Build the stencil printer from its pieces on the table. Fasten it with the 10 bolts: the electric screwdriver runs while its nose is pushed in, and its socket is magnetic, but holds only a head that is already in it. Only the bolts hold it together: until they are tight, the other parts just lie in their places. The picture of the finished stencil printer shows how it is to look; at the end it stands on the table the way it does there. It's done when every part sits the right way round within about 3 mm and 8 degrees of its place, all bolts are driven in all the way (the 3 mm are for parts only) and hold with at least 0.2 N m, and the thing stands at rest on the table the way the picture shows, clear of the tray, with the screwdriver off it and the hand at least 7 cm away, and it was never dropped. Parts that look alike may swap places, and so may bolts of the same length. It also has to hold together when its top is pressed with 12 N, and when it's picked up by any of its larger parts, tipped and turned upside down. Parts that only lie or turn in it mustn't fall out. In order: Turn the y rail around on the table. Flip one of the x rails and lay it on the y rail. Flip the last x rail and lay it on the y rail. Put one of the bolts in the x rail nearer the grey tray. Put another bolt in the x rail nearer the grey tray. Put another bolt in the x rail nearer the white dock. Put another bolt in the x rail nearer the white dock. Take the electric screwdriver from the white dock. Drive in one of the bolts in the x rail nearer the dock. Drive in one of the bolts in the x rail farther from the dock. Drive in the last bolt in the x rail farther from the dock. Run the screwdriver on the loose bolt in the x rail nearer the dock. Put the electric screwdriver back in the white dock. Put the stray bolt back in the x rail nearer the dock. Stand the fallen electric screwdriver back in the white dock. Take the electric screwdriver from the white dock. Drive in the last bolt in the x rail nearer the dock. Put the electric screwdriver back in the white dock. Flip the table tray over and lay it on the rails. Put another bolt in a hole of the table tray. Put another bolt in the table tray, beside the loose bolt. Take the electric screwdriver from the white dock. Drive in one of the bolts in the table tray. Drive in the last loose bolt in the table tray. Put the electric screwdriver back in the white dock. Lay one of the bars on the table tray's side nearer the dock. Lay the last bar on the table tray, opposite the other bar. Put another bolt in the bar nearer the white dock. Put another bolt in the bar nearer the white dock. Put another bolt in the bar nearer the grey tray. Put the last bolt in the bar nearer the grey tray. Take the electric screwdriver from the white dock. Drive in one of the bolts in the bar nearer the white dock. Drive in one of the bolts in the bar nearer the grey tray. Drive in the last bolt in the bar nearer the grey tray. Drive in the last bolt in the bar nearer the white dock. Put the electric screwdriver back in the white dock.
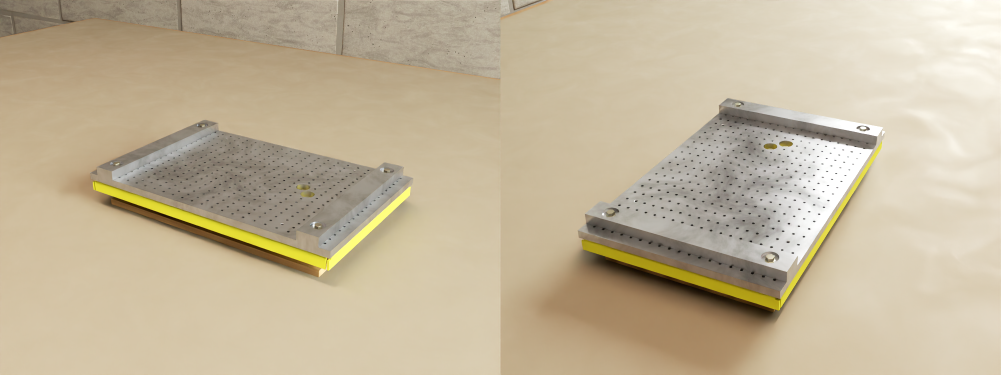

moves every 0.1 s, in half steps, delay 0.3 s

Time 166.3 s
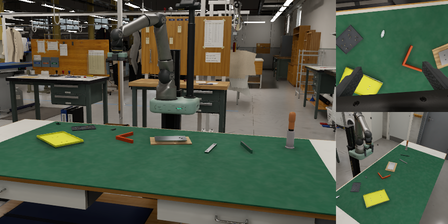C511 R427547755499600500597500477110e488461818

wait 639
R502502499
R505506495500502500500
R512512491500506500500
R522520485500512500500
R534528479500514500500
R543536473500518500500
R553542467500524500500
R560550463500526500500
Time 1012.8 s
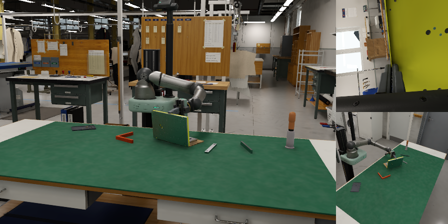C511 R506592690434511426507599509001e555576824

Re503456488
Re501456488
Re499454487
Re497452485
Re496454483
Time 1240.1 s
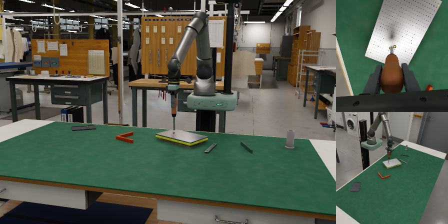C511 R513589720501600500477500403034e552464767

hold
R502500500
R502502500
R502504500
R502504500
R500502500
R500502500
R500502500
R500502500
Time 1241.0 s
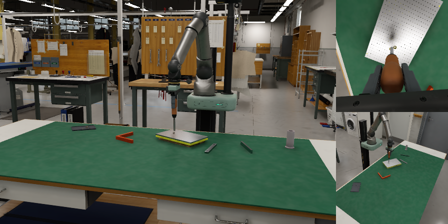C511 R513590720501600500477500403034e552464767

hold
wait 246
R500500500
R500502500
R500504500
hold
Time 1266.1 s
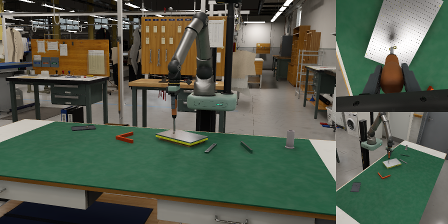C511 R513591720501600500477500403034e552464766

R500502502
R500502502
R500504500
hold
R502502500
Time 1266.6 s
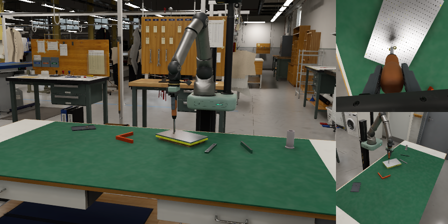C511 R513592720501600500477500403034e551465765

hold
hold
hold
hold
hold
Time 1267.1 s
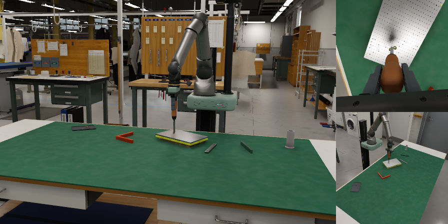C511 R513593720500600500477500403034e551465765

hold
hold
hold
hold
hold
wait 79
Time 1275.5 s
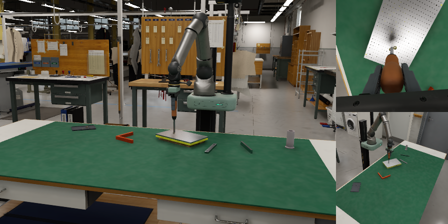C511 R513593720500600500477500403034e551465765

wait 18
R500500502
hold
R500500502
R500500502
hold
R497498503
hold
hold
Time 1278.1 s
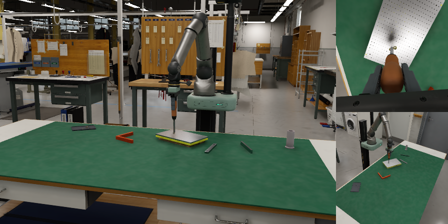C511 R513593720501600500477500403034e551465765

R499500504
hold
R499500504
R499500504
hold
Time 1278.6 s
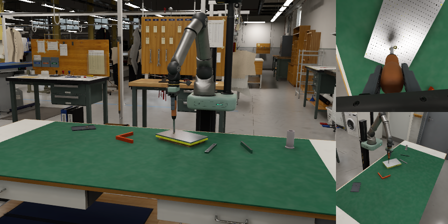C511 R513592721501600499477499403034e551465766

R499500504
R498500500
hold
R500498502
hold
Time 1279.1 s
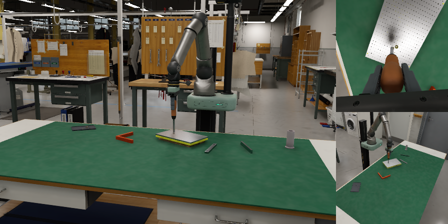C511 R512593722501600500477500403034e551465766

hold
hold
hold
hold
hold
hold
hold
hold
R500498500
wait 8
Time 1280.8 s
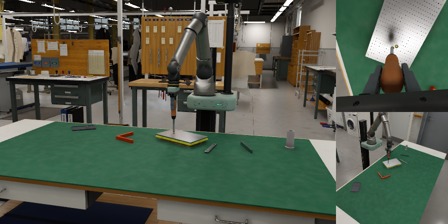C511 R512592722501600500477500403034e551465766

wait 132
R498500500
hold
hold
R500500502
hold
R500498500
hold
hold
hold
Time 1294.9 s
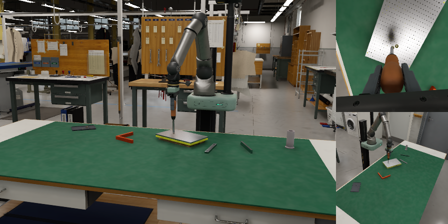C511 R512593722501600500477500403034e550465766

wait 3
R500500500
R502502500
R502502499
R500502498
R498502500
R498504500
hold
hold
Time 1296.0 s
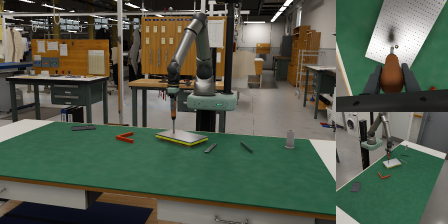C511 R512593722501600500477500403034e550465765

R498506500
hold
R500506498
hold
hold
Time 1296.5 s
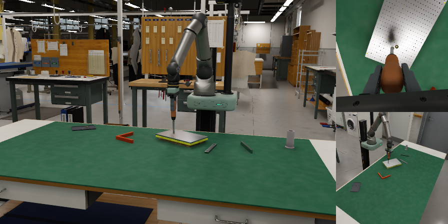C511 R512594722501600500477501403034e550466765

R500506500
hold
R500508500
hold
hold
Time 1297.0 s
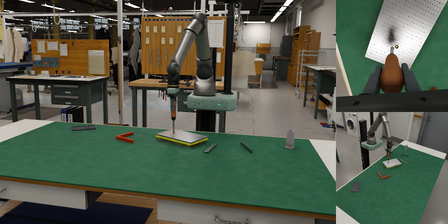C511 R512594722501600501477501403034e550466764

R499508498
hold
R500508500
R500508500
hold
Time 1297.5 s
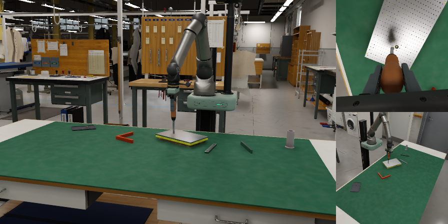C511 R512594722501600501477501403034e550466764

R498510500
hold
hold
R502510500
hold
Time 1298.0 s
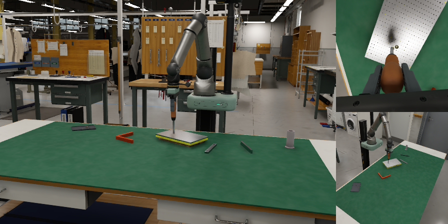C511 R512595722501600500477500403034e550466764

hold
hold
R500510502
hold
hold
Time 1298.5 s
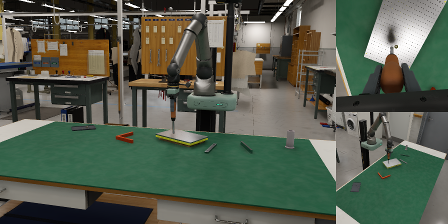C511 R512595721501600500477500403034e550466764

R502510500
hold
R502512500
hold
hold
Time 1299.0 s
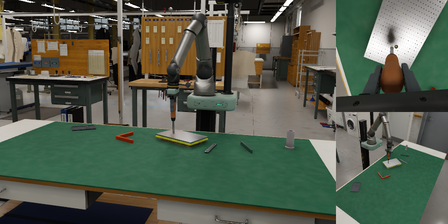C511 R512595722501600500477500403034e550466764

R501512502
R501514502
hold
R502514500
hold
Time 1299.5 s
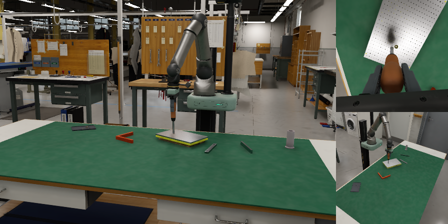C511 R512595722500600500477500403034e550466764

hold
R502514500
hold
hold
R501514502
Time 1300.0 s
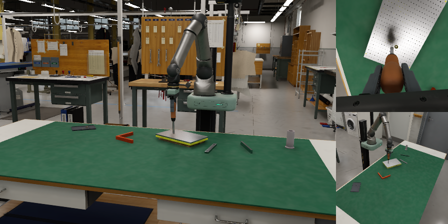C511 R512595722501600500477500403034e550466764

hold
hold
R502514500
hold
hold
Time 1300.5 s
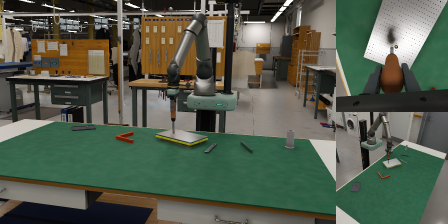C511 R512596722500600500477500403034e550466764

hold
hold
hold
hold
hold
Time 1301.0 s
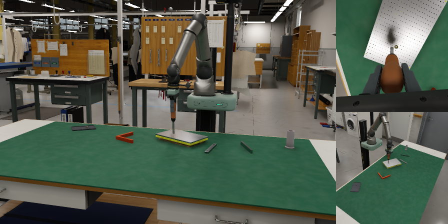C511 R512596722501600500477500403034e549467763

hold
hold
hold
hold
hold
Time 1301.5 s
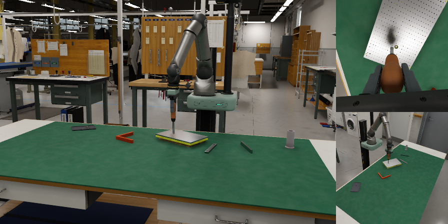C511 R512596722500600500477500403034e549467763

hold
hold
hold
hold
hold
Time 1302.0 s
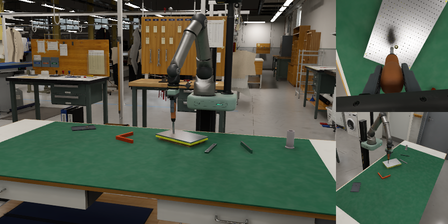C511 R512596722500600500477500403034e549467763

hold
hold
hold
hold
hold
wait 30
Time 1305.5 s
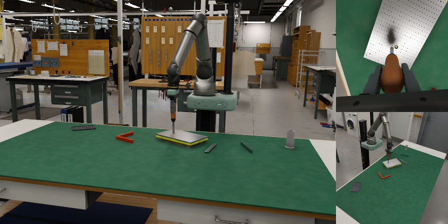C511 R512596722500600500477500403034e549467763

hold
hold
hold
hold
hold
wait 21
